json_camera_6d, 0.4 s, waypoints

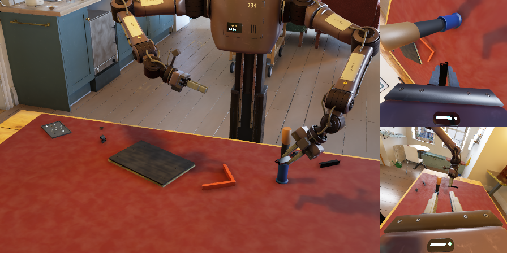R 50 -137 1662, 91 40 -10, -18 18 -97, 30. L 348 114 1602, -60 61 51, 53 79 -32, 18. Base. Camera 1007, -1 -89 -46
{"right": {"position": [0.050, -0.137, 1.662], "rotation": [0.368, -0.900, -0.234, -0.180, 0.177, -0.967], "gripper": 0.030}, "left": {"position": [0.348, 0.114, 1.602], "rotation": [0.599, -0.080, 0.797, 0.528, 0.787, -0.318], "gripper": 0.018}, "base": [0.000, 0.000, 0.000]}

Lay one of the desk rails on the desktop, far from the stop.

{"right": {"position": [0.043, -0.104, 1.647], "rotation": [0.044, -0.899, -0.436, -0.296, 0.405, -0.865], "gripper": 0.030}, "left": {"position": [0.264, 0.068, 1.593], "rotation": [0.593, 0.309, 0.744, 0.149, 0.866, -0.478], "gripper": 0.000}, "base": [0.000, 0.000, 0.000]}
